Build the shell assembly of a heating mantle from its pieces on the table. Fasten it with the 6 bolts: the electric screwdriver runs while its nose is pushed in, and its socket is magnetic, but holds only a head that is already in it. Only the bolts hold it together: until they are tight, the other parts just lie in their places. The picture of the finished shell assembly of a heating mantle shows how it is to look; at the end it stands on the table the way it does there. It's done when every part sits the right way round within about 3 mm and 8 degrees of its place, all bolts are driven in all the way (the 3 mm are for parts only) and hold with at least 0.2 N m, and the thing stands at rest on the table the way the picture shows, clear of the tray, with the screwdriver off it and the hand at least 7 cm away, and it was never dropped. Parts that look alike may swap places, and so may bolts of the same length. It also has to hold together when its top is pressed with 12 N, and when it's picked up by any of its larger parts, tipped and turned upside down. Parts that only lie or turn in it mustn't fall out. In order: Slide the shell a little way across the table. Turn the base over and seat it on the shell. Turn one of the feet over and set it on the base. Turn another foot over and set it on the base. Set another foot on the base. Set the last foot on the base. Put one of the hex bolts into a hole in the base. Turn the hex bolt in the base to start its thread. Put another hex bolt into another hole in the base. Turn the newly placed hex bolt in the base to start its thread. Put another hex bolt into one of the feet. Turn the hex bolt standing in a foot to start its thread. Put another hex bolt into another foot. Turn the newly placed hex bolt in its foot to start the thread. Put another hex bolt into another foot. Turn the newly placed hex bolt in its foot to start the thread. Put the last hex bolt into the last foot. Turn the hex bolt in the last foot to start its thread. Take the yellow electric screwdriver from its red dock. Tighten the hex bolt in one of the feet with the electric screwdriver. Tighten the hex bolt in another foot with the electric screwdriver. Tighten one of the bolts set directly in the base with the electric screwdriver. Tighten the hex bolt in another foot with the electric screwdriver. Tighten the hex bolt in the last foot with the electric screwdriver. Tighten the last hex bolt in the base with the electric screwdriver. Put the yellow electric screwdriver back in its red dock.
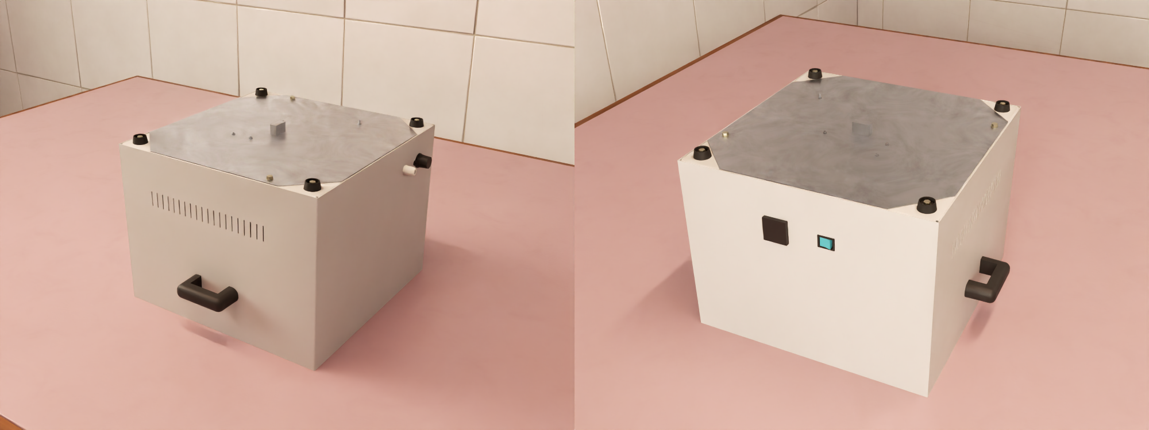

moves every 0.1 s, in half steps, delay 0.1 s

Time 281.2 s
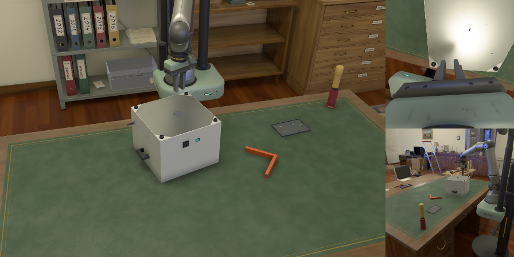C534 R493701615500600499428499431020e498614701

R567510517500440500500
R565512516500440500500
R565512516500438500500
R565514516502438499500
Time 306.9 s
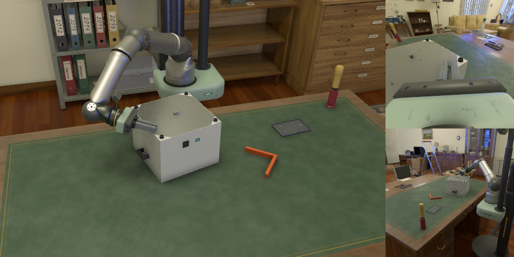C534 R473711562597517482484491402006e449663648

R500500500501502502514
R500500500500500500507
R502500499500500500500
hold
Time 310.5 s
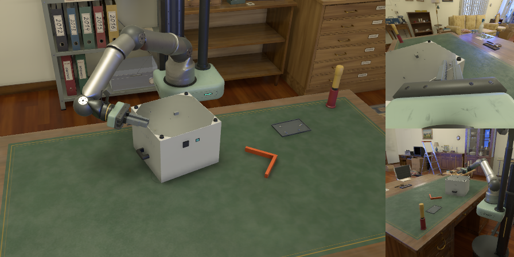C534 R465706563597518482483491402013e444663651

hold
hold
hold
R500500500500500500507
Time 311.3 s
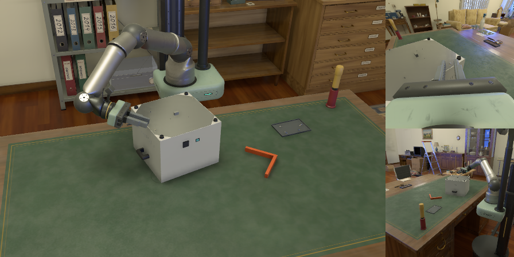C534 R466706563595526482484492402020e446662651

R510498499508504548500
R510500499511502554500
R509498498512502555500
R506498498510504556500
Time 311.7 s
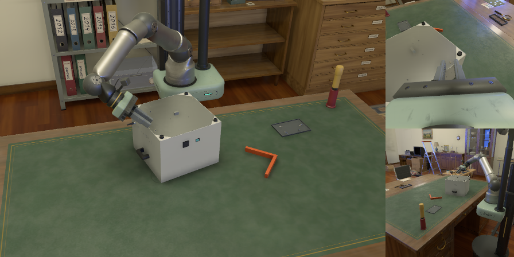C534 R468706563575564484484494401020e460649653

R507498499512504558500
R509498498513502557500
R509500495512500555500
R509500498512500555500
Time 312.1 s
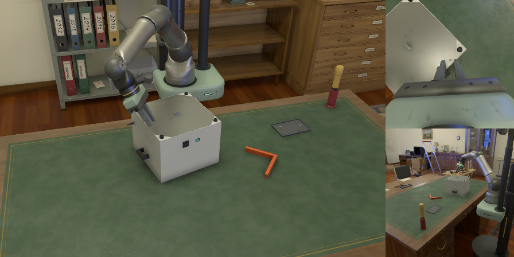C534 R470706562542590490485496401020e475643653

R510498499511502554500
R509500498510500549500
R506500498508500538500
R504502499505500525500
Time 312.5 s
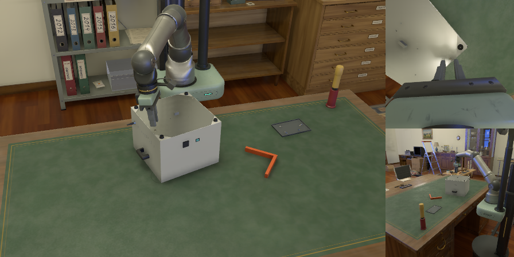C534 R472705562510599496485498401020e485642652

R501502502503500513500
R501502502502500506500
hold
R502500499
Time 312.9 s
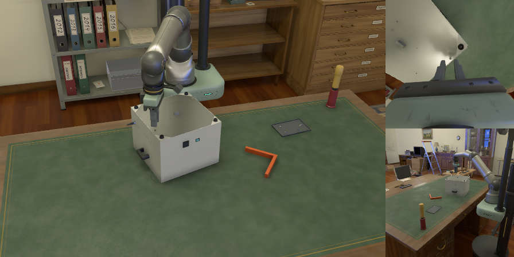C534 R472706562501600499485499401020e490643651

hold
hold
hold
hold
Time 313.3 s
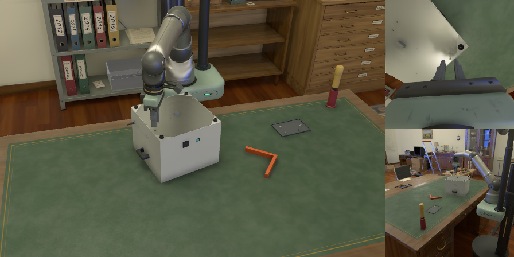C534 R472706562501600499485499401020e490643651

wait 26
R500500500500488500493
R500502500500454500500
R500502500500424500500
R500502500500412500500
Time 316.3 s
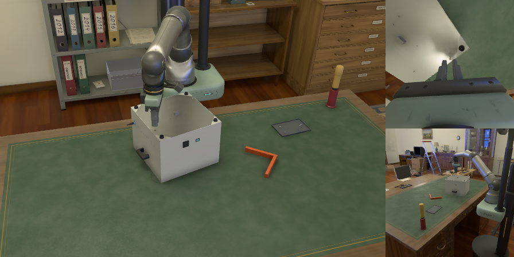C534 R472706562501600499501499400013e489643651

R498504501500410500500
R500504500500410500500
R500504500500410500500
R500504500500410500500
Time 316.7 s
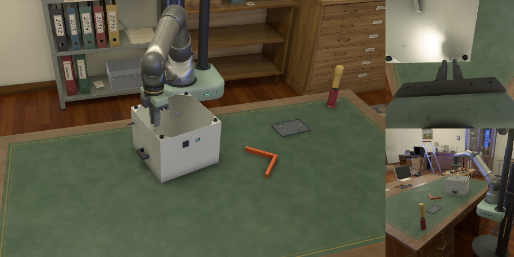C534 R473706562502600499571498429013e485643652

R498502501500410500500
R500502500500410500500
R500502500500410500500
R500504500500410500500
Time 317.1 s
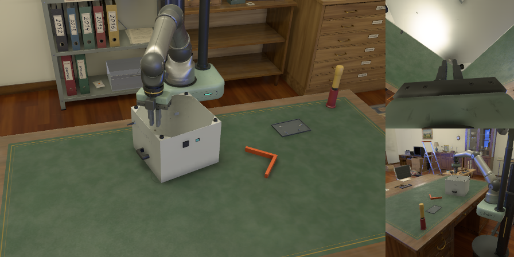C534 R473707562502600500598498482013e482642652

R500504500500410500500
R500504500501418502500
R500504500505450503500
R502506499509482505500
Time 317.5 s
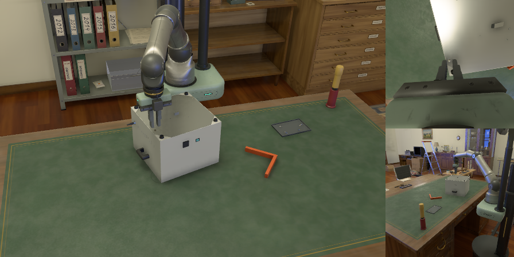C534 R473708563501600502586498551013e479644652

R500508497514498507500
R500508497515500508500
R500508497513500510500
R500506500512500508500
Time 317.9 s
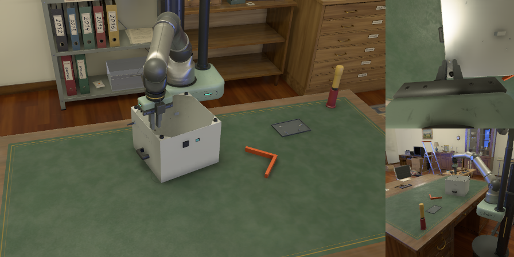C534 R473709562496599511584497554013e481649647

R500508500
R500510500503500503500
R498508501
R498508501
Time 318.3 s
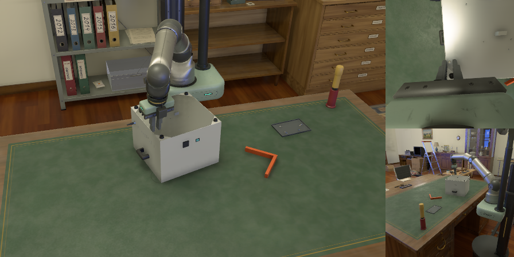C534 R473711562492598517584498554013e482654644

hold
hold
hold
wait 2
R500500500502500499497
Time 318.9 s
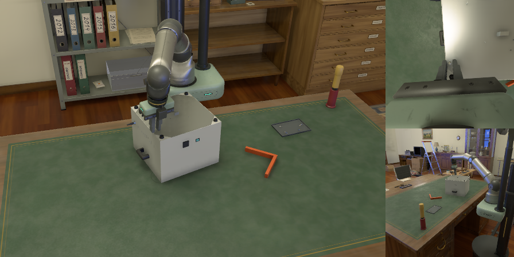C534 R473712562491598517584498554013e482653644

hold
R500500500500500500497
hold
R502500499500500500497
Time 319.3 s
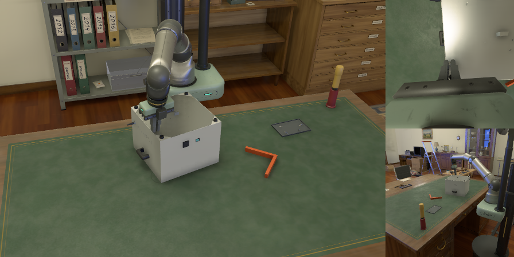C534 R473712562492598517584498554005e482654643

hold
R500500500
R500500500500500500507
hold
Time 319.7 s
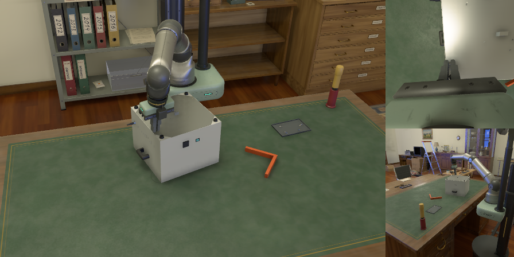C534 R473712562492598517584498554005e482654643

hold
hold
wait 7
R500500500496500498506
R500500500489500493500
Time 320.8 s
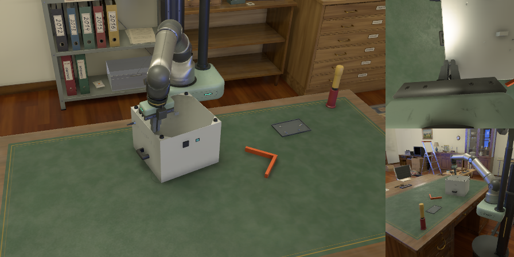C534 R473712562492598517584498554005e482654643

R498500501483500488500
R498500501480500488500
R498500501483486488500
R500500500492450494500
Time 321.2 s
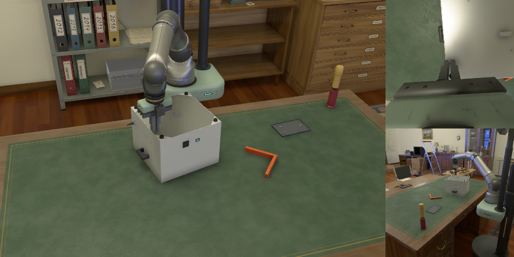C534 R472712562500600504583498556005e478644651

R500502500499422498500
R500502500500412500500
R500502500500410500500
R501502502500410500500
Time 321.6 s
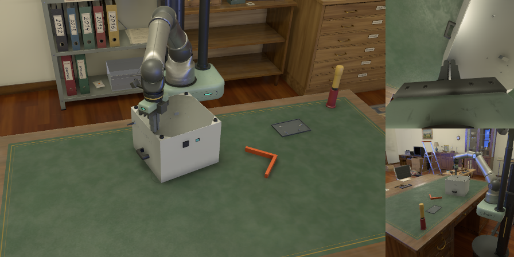C534 R472712563500600502539498592005e475644652

R501502502500410500500
R501500502500410500500
R500500500502412499500
R498502501502410499500
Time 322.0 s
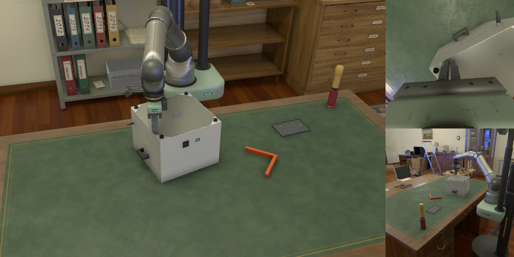C534 R472712563499600501479499598005e472644652

R498502501500410500500
R498500501500410500500
R500502500500410500500
R499502498500410500500
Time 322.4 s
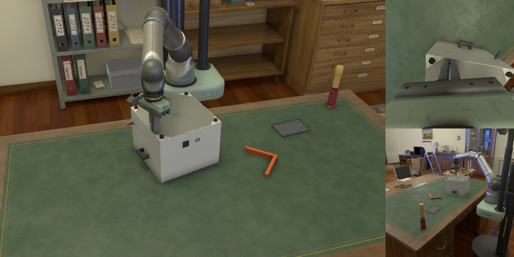C534 R471712563499600500421499562005e469646652

R500502500500452500500
R502502499500528500500
R502502499500578500500
R502502499500592500500
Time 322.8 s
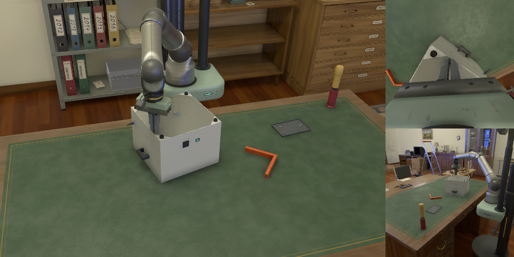C534 R471712563499600500411499545005e468646652

R500502500500594500500
R500502500500594500500
R500502500500592500500
R500502500500592500500
